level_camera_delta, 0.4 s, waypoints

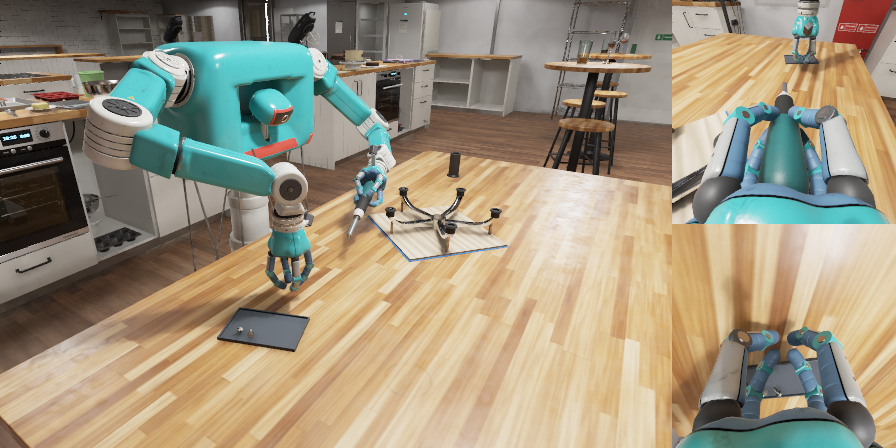R -93 470 755, -1 100 0, 39 0 -92, 18, tips 0 -17 123, 14 0 122, 0 15 122, -15 0 122. L 78 405 1079, -29 24 -93, -72 -70 5, 24, tips 0 16 123, 15 0 122, 0 -22 122, -22 0 122. Base. Camera 512, 0 41 91, 100 0 0

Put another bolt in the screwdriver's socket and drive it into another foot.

R420500388500512500503t500499501i503500501m500502501r498500501 L607426565526483504485t498485492i480494488m492533478r532494480
